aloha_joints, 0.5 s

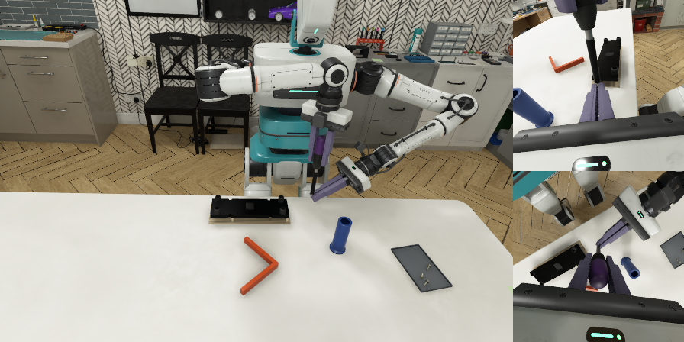R joints 104 10 -84 103 -75 95 -47, 346 26 225, 1 1 -100, 62 79 1, 31. L joints 72 65 -110 130 85 -6 152, 346 37 80, 23 -86 -46, -97 -26 0, 3. Torso joints 311. Base. Camera 1098 -203 718, -81 5 -58, 3 100 4
[1.250, 1.140, -1.927, 2.261, 1.492, -0.101, 2.650, 0.02, 1.811, 0.177, -1.458, 1.802, -1.308, 1.656, -0.826, 0.24, 0.311, 0.000, 0.000, 0.000]

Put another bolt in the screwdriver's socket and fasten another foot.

[1.246, 1.137, -1.932, 2.258, 1.503, -0.088, 2.632, 0.00, 1.863, 0.179, -1.523, 1.798, -1.270, 1.598, -0.120, 0.16, 0.314, 0.000, 0.000, 0.000]
